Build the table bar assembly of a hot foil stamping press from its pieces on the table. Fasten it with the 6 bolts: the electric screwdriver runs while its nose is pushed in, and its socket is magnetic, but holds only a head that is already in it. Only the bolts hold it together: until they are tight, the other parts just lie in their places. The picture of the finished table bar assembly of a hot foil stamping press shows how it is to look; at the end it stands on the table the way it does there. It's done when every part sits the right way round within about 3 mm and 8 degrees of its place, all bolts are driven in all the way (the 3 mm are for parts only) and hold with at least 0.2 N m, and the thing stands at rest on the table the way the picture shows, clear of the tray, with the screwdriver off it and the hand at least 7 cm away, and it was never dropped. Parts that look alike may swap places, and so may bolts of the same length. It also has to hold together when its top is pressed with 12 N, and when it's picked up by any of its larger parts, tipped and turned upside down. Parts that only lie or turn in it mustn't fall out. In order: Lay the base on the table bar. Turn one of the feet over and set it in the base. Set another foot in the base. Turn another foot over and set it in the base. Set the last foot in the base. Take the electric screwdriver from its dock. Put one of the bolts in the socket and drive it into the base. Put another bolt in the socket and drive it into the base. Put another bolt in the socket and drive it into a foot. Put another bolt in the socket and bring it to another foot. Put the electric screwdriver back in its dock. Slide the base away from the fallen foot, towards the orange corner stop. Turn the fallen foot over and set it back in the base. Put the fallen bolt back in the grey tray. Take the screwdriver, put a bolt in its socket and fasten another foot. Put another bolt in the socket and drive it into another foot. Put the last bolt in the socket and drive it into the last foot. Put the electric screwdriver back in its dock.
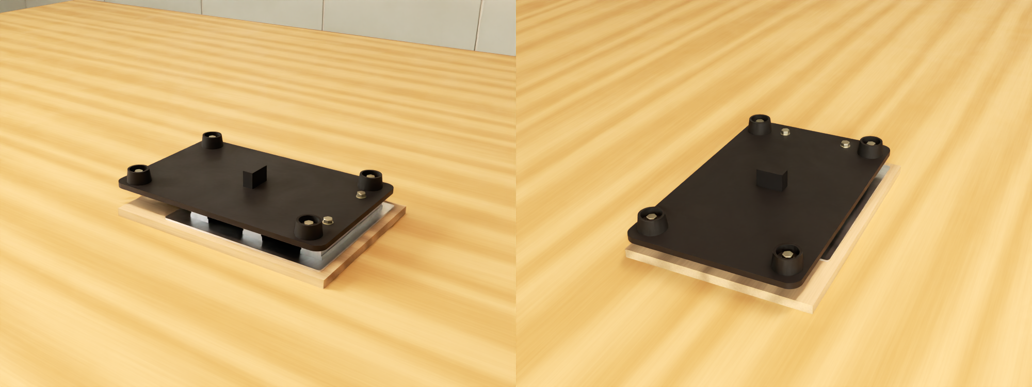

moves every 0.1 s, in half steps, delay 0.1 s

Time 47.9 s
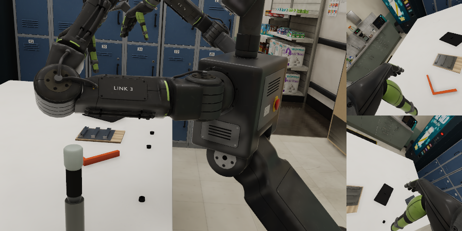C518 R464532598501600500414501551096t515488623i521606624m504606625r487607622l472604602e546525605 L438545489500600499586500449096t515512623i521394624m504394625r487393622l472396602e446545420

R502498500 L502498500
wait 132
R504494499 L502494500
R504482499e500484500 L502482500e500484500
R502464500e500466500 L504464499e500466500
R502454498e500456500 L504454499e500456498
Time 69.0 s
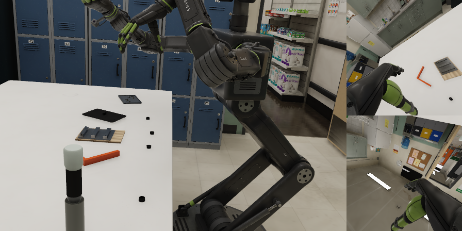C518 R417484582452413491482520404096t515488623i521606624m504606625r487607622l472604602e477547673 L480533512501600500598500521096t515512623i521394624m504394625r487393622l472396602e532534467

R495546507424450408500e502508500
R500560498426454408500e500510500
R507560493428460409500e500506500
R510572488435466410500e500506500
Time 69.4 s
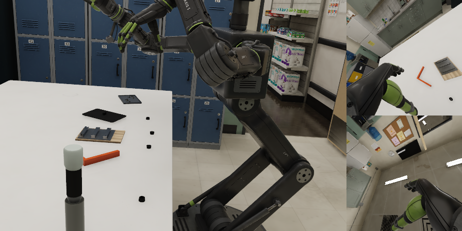C518 R414498584404473500513453413096t515488623i521606624m504606625r487607622l472604602e477549673 L480533512501600500598499521096t515512623i521394624m504394625r487393622l472396602e532534466

R509580493439476412500e503506504
R495606511447492411500e505512507
R480626533459508413500e510516513
R475644552472520417500
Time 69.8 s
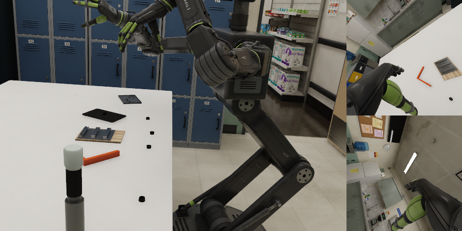C518 R414518583405529486485422440096t515488623i521606624m504606625r487607622l472604602e478550674 L480533512500600500598500521096t515512623i521394624m504394625r487393622l472396602e532533466

R484644561481528422500e512520516
R501642561486530427500
R516628556488530433500e510514513
R527614551493528438500
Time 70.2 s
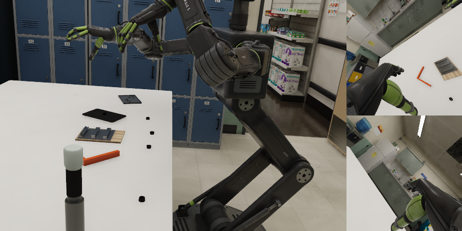C518 R412552595435576492432438462096t515488623i521606624m504606625r487607622l472604602e481556678 L479533512501600500598499521096t515512623i521394624m504394625r487393622l472396602e532533466

R533598548496526446500
R538586543497524452500e507510509
R540572539500522458500
R537558533501520464500
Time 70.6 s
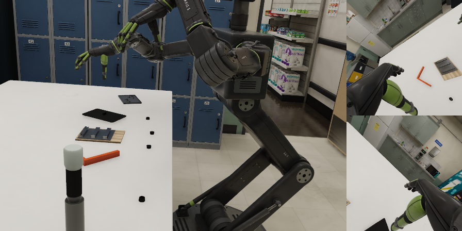C518 R420576606471596497406471481096t515488623i521606624m504606625r487607622l472604602e484559681 L480533512501600500598500521096t515512623i521394624m504394625r487393622l472396602e532533466

R534546527502516469500
R529536522503512475500
R523524517501508482500
R516514512500506488500
